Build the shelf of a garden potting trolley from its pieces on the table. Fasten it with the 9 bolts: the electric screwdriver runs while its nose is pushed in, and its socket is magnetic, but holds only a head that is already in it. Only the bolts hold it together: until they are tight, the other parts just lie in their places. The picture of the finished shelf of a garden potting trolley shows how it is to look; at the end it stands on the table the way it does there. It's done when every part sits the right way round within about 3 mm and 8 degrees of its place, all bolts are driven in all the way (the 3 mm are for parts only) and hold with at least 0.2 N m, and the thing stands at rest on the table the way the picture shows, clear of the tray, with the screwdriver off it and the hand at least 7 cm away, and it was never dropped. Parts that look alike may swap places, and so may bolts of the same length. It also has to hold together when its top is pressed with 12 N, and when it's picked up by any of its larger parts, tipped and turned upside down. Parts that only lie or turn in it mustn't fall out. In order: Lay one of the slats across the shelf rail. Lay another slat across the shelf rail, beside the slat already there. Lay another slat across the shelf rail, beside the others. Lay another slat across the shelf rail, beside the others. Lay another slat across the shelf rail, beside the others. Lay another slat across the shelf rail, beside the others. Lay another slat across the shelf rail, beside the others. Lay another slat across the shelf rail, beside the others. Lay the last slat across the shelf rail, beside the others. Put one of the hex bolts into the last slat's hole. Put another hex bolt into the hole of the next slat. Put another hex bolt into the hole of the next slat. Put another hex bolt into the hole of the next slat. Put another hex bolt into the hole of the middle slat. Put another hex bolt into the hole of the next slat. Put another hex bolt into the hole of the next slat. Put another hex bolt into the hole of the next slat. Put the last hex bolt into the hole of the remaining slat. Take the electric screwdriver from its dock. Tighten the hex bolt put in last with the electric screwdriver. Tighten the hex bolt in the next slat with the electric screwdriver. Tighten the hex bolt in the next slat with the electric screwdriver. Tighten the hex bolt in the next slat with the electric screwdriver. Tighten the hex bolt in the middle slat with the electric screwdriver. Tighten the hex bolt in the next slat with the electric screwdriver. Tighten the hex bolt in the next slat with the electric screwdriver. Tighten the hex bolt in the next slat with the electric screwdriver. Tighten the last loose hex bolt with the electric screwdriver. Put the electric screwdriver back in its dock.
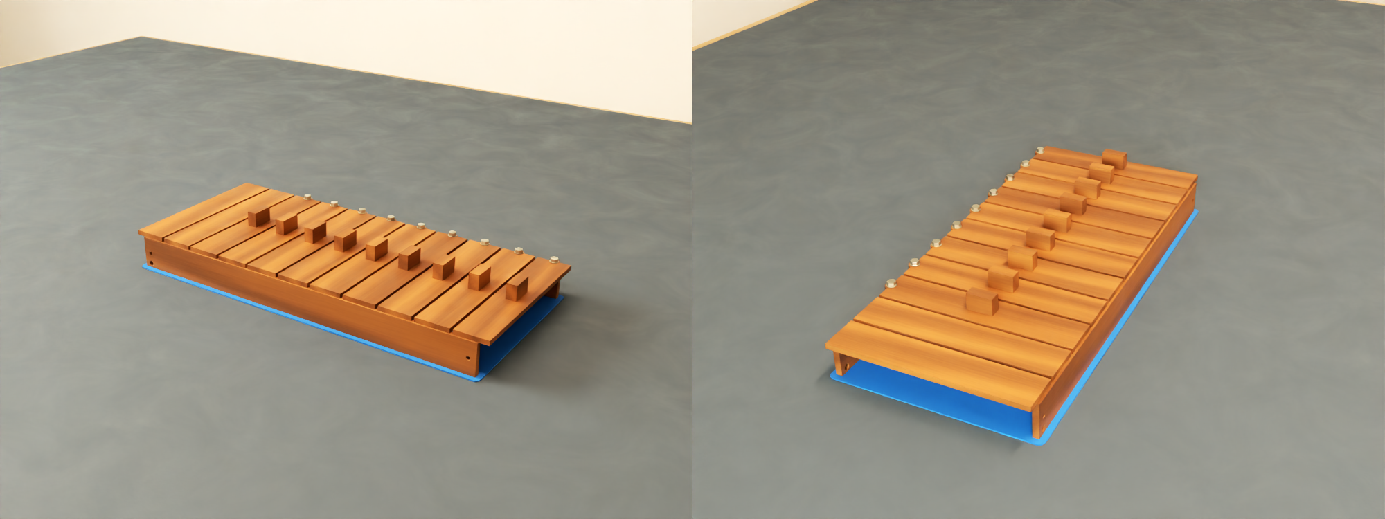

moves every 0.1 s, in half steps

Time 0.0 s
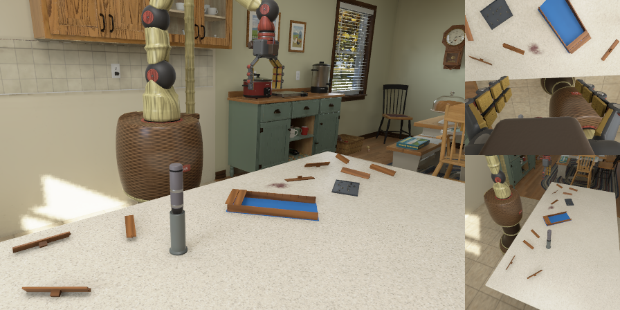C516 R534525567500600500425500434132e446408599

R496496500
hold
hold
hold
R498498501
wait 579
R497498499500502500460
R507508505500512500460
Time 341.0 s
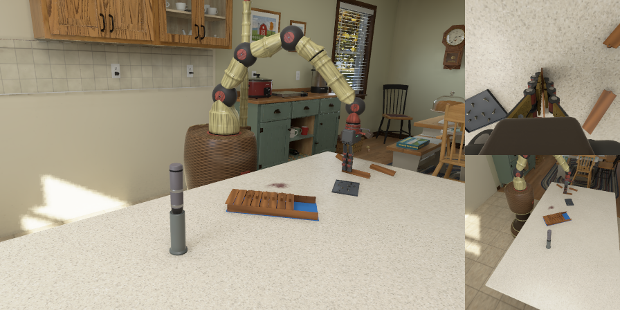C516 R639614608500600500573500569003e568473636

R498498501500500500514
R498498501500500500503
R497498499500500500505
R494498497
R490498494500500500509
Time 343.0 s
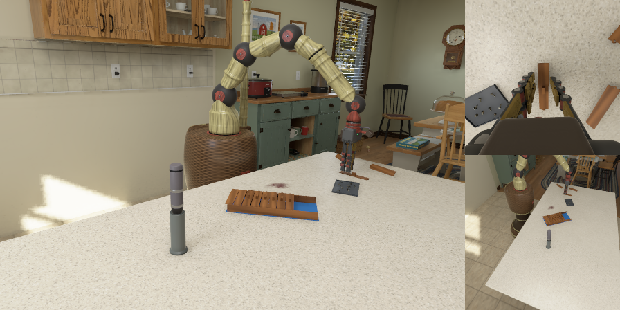C516 R638611603500600500573500569034e566472634

R521490475
R512494484
R505496493
R500496496
R500496496
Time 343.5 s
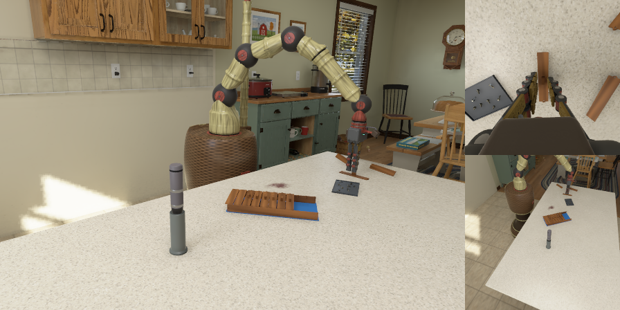C516 R642611599500600501573500569022e568474632

R501496497
R501498497
hold
hold
hold
hold
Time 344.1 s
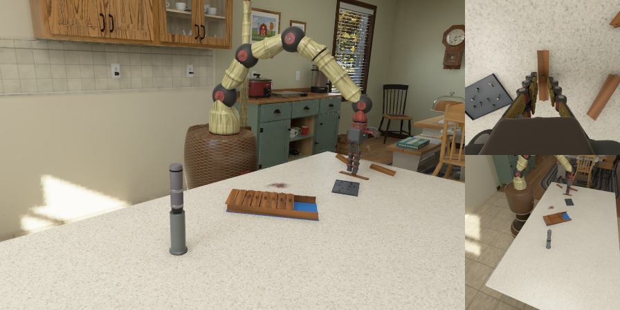C516 R642611598500600500573500569022e568474632

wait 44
R498498501
R501506502498502501500
R502514504
R499518503500502500500
R498514501
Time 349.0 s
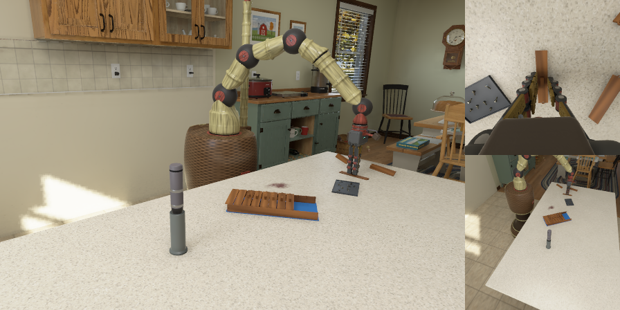C516 R643614599499600500574501568022e570476631

hold
R498498501
R498496501499500498485
hold
hold
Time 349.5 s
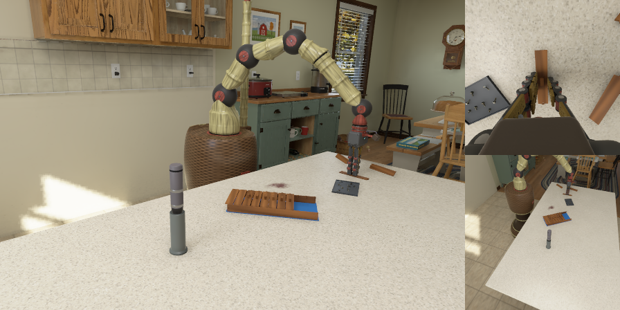C516 R643615599500600500574500568022e570476631

hold
hold
hold
hold
R496496500500500500497
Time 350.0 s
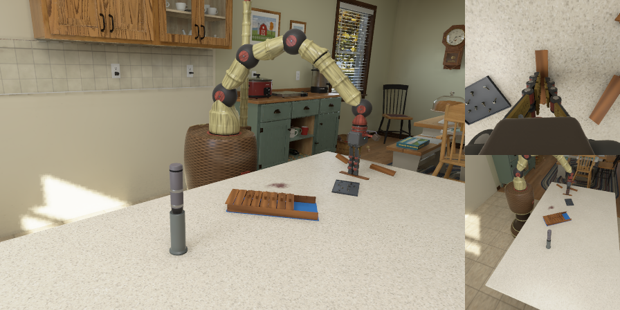C516 R643615599500600500574500568007e570476631

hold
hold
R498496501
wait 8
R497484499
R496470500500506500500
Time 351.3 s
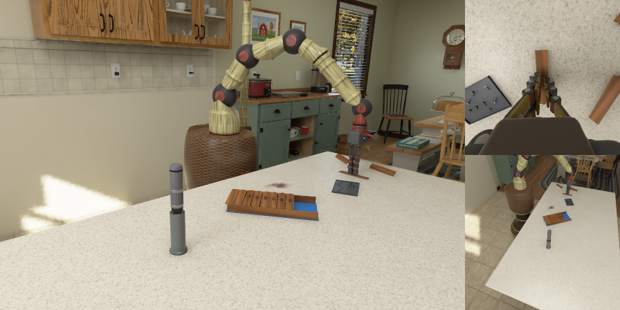C516 R643613599500600500574500568007e570476631

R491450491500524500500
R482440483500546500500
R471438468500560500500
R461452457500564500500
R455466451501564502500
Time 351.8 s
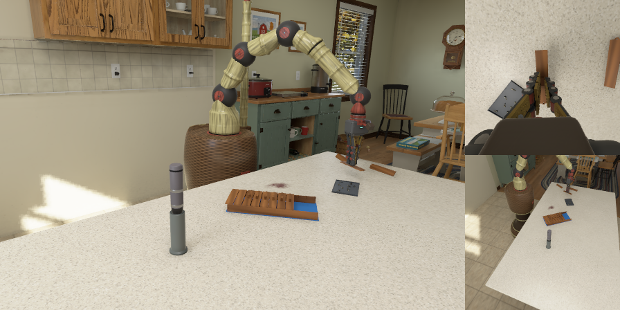C516 R637601592500600500596500530008e563468631

R453476451501564502500
R452482449500562500500
R452488449498562501500
R451490447498564501500
R451492447500564500500
